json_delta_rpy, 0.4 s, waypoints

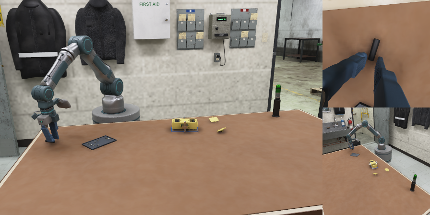R 592 -14 26, -16 -1 -99, -98 -11 16, 22. Base. Camera 1568 975 550, -89 -36 -28, -36 93 -2

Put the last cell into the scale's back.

{"arm": {"position": {"x": 0.4, "y": -0.2, "z": -16.0}, "rotation": {"roll": -0.1, "pitch": 0.0, "yaw": 0.2}}, "base": {"forward": 0.0, "left": -0.1, "turn_left": 0.0}}
